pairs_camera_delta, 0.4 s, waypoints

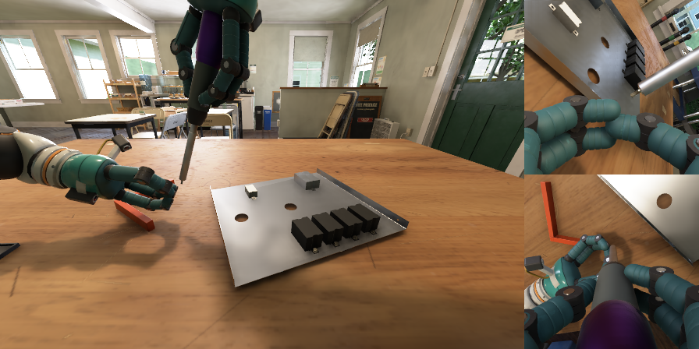R -85 -116 260, -34 87 37, 85 45 -28, 20, tips 0 -18 145, 12 18 146, -12 19 147. L -145 35 314, 93 28 22, 33 -46 -83, 0, tips 0 5 128, 12 -2 129, -12 -3 130. Base. Head 0 24. Camera 231, 0 -91 -41

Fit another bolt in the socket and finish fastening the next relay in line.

R: position x=+55 y=+11 z=-2 rotation rx=-3.6 ry=+18.1 rz=-0.6 grip=-15 thumb thumb_x=+0 thumb_y=+30 thumb_z=-16 index index_x=+0 index_y=-23 index_z=-10 middle middle_x=+0 middle_y=-28 middle_z=-13 | L: position x=-45 y=+7 z=-8 rotation rx=-21.3 ry=-12.6 rz=+1.8 grip=+4 thumb thumb_x=+0 thumb_y=+9 thumb_z=+1 index index_x=+0 index_y=-10 index_z=+1 middle middle_x=+0 middle_y=-8 middle_z=+0 | base forward=+0 left=+0 turn_left=+0.0 | head pan=+0.0 tilt=+0.1
